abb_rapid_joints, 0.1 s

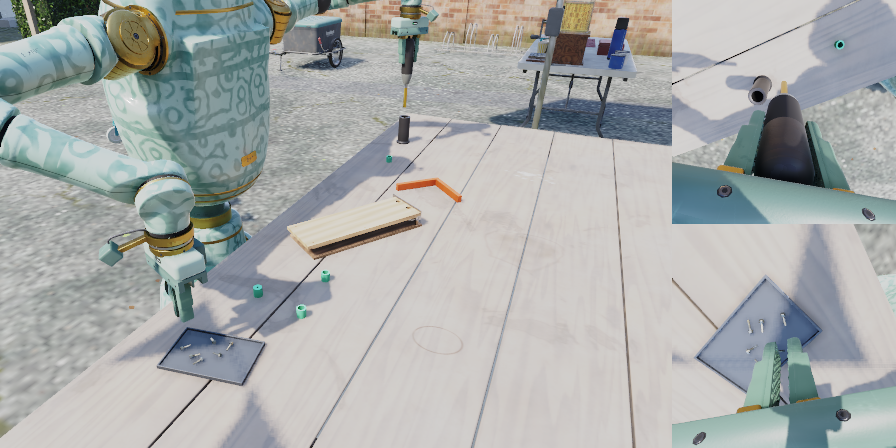R joints 28 89 -51 119 93 -75 -13, 322 -437 79, 0 -1 -100, -93 37 -1, 9. L joints 70 101 -56 86 134 -120 -7, 319 648 299, 0 1 -100, -57 -82 -1, 36. Torso joints 322. Base. Camera 813 -886 577, -38 79 -48, 90 44 0
T_ROB_R: MoveAbsJ [27.5,89.2,-51.1,119.5,93.1,-75.3,-13.0], vmax, fine, tool0;
T_ROB_R: g_MoveTo 9.0;
T_ROB_L: MoveAbsJ [70.2,100.6,-56.3,85.9,134.3,-119.6,-7.3], vmax, fine, tool0;
T_ROB_L: g_MoveTo 35.8;
Set_torso [322.1];
Set_base [0.0,0.0,0.0];

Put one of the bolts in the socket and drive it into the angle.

T_ROB_R: MoveAbsJ [27.3,88.8,-51.3,119.1,92.5,-74.9,-13.2], vmax, fine, tool0;
T_ROB_R: g_MoveTo 9.5;
T_ROB_L: MoveAbsJ [70.1,100.0,-54.0,94.9,137.2,-122.1,4.0], vmax, fine, tool0;
T_ROB_L: g_MoveTo 25.8;
Set_torso [323.3];
Set_base [0.0,-0.2,0.0];
